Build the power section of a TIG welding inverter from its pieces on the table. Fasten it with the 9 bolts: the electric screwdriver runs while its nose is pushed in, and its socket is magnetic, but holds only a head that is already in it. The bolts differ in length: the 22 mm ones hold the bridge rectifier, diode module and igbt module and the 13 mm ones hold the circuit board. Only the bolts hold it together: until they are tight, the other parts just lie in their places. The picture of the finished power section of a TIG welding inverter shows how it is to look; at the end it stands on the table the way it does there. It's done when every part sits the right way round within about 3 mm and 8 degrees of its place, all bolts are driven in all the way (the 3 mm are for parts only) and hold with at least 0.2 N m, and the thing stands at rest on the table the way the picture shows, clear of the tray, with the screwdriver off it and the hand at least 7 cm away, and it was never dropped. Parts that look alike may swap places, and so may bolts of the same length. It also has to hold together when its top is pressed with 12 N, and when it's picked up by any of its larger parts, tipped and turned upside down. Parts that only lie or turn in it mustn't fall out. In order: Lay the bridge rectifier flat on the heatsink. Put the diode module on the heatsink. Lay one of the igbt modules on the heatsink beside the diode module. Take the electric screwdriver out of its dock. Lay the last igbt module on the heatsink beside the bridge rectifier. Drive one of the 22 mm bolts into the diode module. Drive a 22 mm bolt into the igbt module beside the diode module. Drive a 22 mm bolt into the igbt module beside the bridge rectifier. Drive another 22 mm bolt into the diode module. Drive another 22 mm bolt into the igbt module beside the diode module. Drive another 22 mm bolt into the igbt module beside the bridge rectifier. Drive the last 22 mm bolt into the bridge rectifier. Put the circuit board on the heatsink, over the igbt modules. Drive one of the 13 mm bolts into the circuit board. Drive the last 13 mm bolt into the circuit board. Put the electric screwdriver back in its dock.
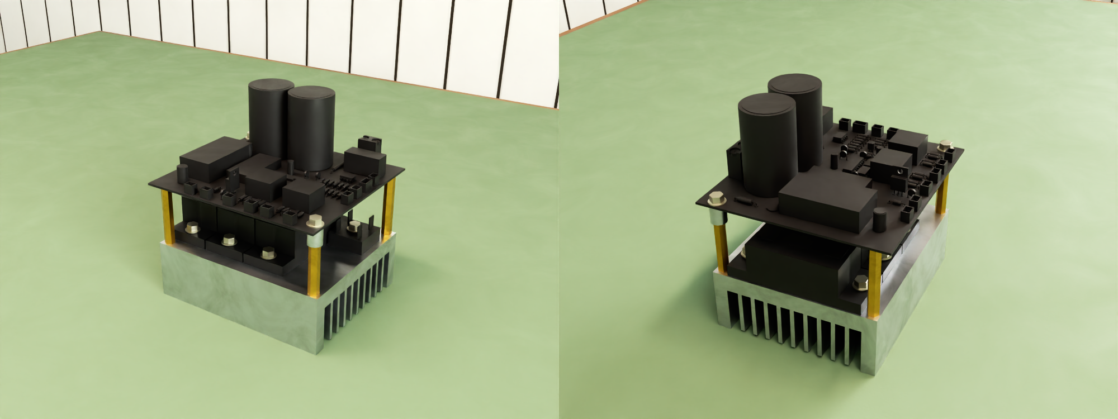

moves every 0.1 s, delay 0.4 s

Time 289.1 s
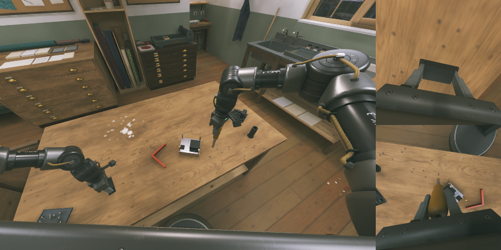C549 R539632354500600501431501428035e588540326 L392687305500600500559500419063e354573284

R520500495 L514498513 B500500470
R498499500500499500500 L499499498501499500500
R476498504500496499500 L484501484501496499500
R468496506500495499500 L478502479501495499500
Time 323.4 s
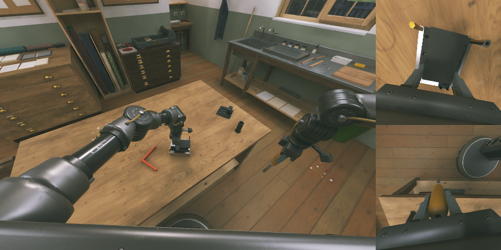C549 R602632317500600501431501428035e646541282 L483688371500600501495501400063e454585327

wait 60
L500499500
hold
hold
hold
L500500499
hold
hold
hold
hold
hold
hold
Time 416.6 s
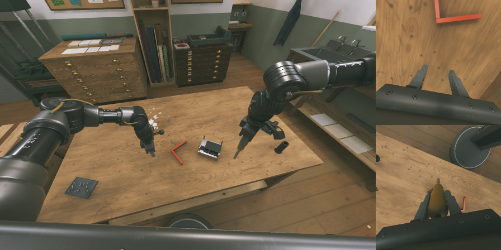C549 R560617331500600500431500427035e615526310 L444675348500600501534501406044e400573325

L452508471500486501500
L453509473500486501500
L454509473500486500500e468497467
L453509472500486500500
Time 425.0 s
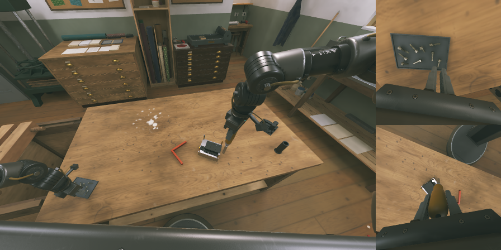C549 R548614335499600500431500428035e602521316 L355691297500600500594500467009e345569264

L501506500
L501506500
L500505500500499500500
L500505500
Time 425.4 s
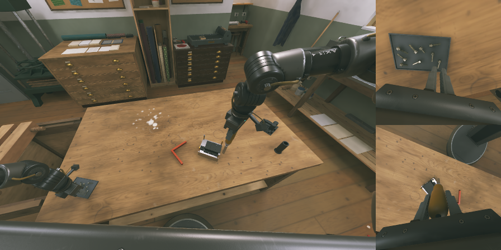C549 R548614335499600500431500428035e602521316 L355693297500600500594500467009e345570265

L499506500
L499506500
L499506500
L500505500
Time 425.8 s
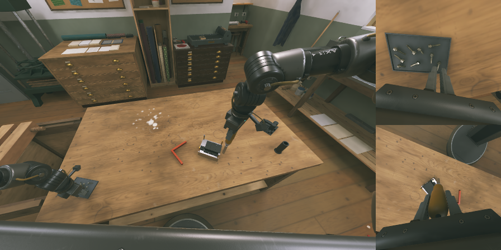C549 R548614335499600500431500428035e602521316 L356695297500600500595500468009e346572266

L500506500e502502506
L500506499
L500505500
L500504499
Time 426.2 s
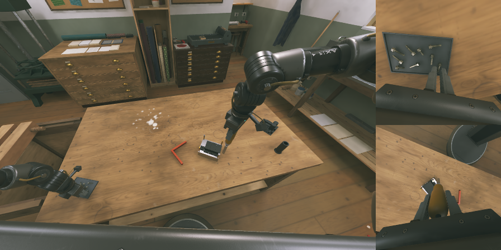C549 R548614335499600500431500428035e602521316 L355697297500600500595500468009e346574267

L500503499
hold
hold
hold
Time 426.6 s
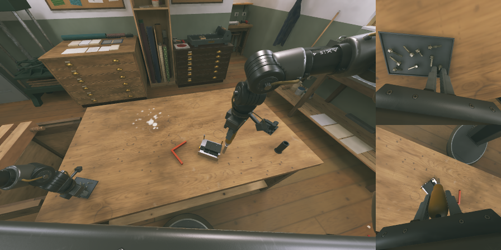C549 R548613335499600500431500428035e602521316 L355699297500600500595500469009e347574269

hold
hold
hold
hold
hold
L500500500
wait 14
L500500500
hold
L500501500500500501491
hold
hold
hold
hold
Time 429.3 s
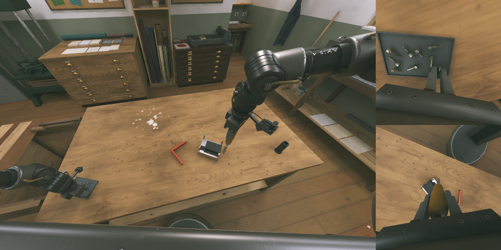C549 R548613335499600500431500428035e602521316 L355700297500600500595500468009e347575269

hold
hold
hold
hold
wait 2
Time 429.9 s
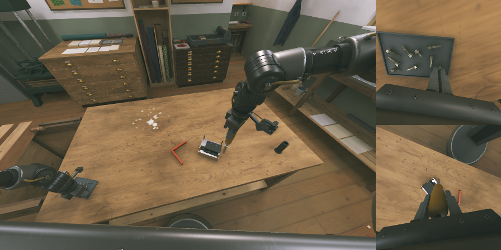C549 R548613335499600500431500428035e602521316 L355700297499600500595501468004e347575270

L499500500
L500498500
L500494500
L501487500
L503481500501500499500
L508477502501501497500
L517478505503503495500
L530483510504505493500
L542489513506506490500
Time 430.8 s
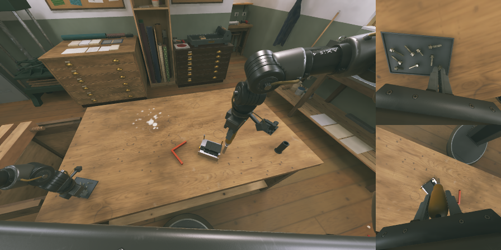C549 R548613335499600500431500428035e602521316 L355697297499600500595501468004e347573268

L551493515508507488500
L556494515509508487500
L559494513509509486500
L559494514509509486500e504506509
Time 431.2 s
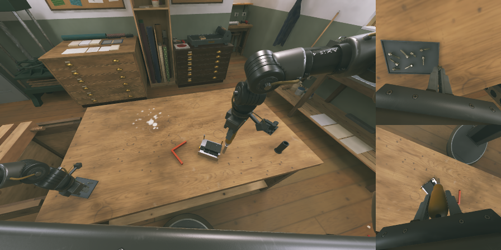C549 R548613335499600500431500428035e602521316 L364689300507600505593496464004e345569264

L558494514509509486500
L557494515510509487500
L555495515511508487500
L556495515511507487500
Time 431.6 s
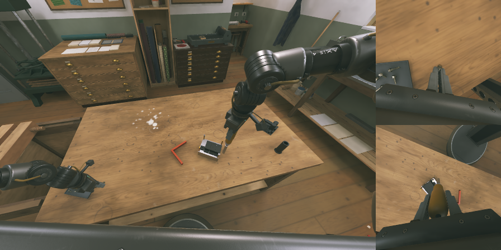C549 R548613335499600500431500428035e602521316 L386687306525596514587485453004e345570265

L557495515512507488500
L559495515512507488500e513521518
L558496513512507488500
L559495513512507488500
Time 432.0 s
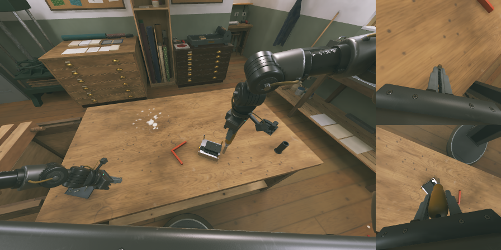C549 R548614335499600500431500428035e602521316 L408685312543587523577477440004e347575269

L558493513513507488500
L558491514513506488500
L557491514513506489500e523527517
L557491514513505489500
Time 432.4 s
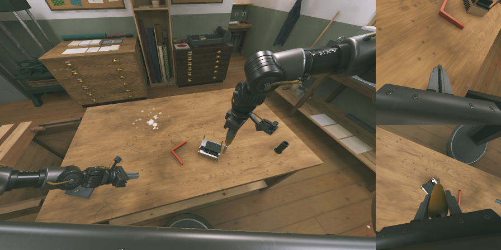C549 R548614335499600500431500428035e602521316 L431684317559575530567476430004e352583276

L556490514514504489500
R497500500 L556491514514503489500
R490501499 L555493514515503490500e534533513
R478504498 L557494514515503489500
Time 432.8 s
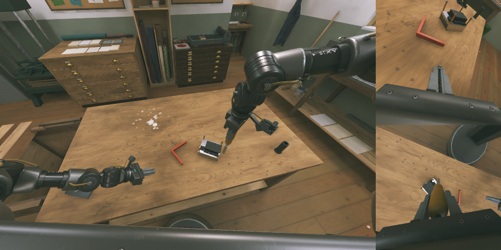C549 R548614335499600500431500428035e602521316 L455681323573558536556479420004e360594282

R465507497 L556494514515503489500
R453510498 L552493513513503490500
R446512500e448508517 L545493510512503492500
R443513501501500500500 L534494507510502493500
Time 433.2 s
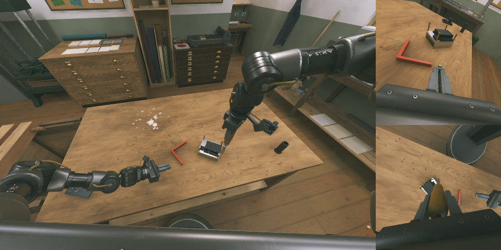C549 R545614335499600500431500428035e600521317 L477677329582539542550488414004e372607287

R442512501 L523496506507501495500
R445512499 L512498503
R449511498e449510503 L505498502501500499500
R460509498
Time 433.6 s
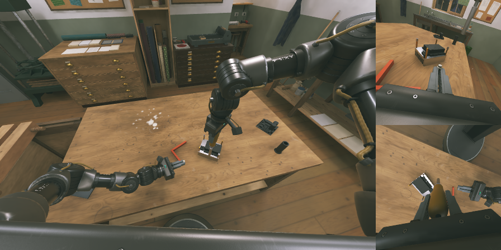C549 R526619334500600500431500428035e585525323 L497675333588520543545497411004e388619291

R473506498
R486502498
R495500499
hold
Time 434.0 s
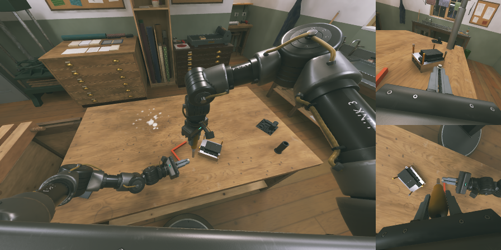C549 R505624334500600501431500428035e563529326 L502674335589515544544500410004e394622291

hold
hold
hold
hold
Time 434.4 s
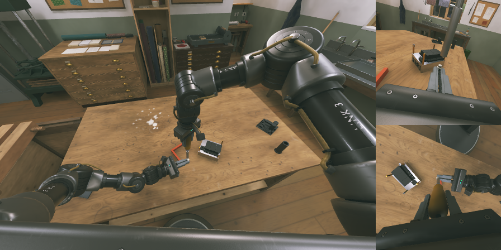C549 R500625334499600501431500428035e556531326 L502674335589515544544500410004e394622291

hold
hold
hold
hold
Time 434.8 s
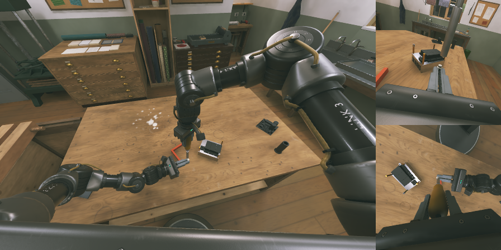C549 R500625334499600501431500428035e556531326 L502674335589515544544500410004e394622291

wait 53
R501501500
R501506500
R502510501
R502512501
R502510501
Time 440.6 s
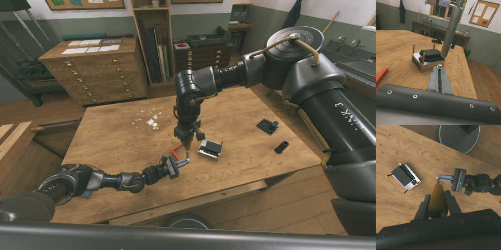C549 R500625334499600501431500428035e556531326 L502674335589515544544500410004e394622291

R501508499
R500505499
R500504499
R500503500500496500500
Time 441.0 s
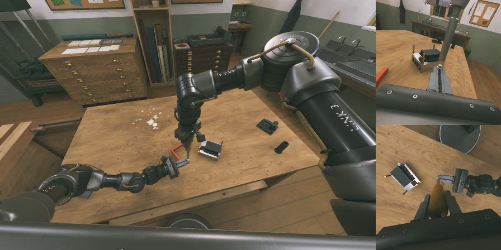C549 R500629334499600501431500428035e556533327 L502674335589515544544500410004e394622291

R500502499500489500500
R500501499500482500500
R500500499500477500500e496493498
R500498499499474500500
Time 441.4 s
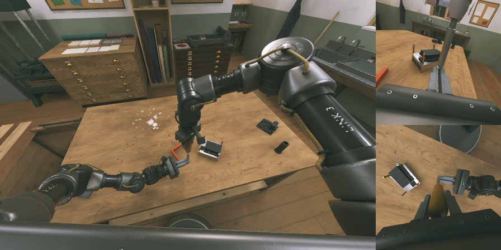C549 R501632334499600501431500428035e556536327 L501674335589515544544500410004e394622291

R500498499500473500500
R500499499500473500500
R500499499500473500500
R500498499500473500500
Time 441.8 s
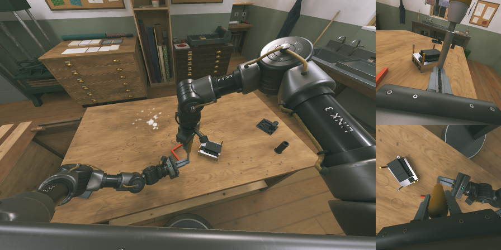C549 R501633334499600501447500415035e555535327 L501674335589515544544500410004e394622291

R500498499500473500500e495491497
R500498499500473500500
R500498499499473500500
R500498499499473500500
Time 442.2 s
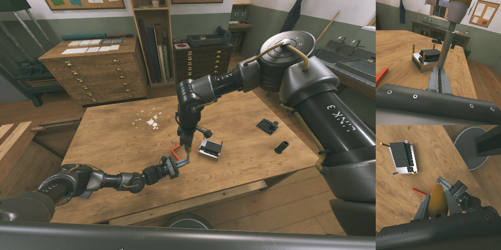C549 R501632334499600501482501402035e555532327 L501674335589515544544500410004e394622291

R500498499500475500500
R500499499500480500500
R500499499499488500500
R500500499499494500500
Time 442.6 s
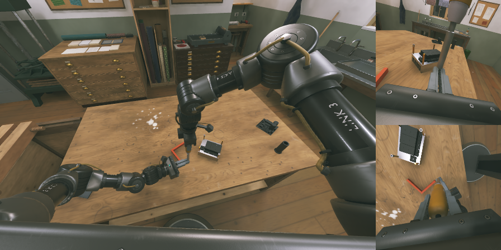C549 R501632334499600501519501402035e553530326 L502673335589515544544500410004e394622291

hold
hold
R500499499
hold
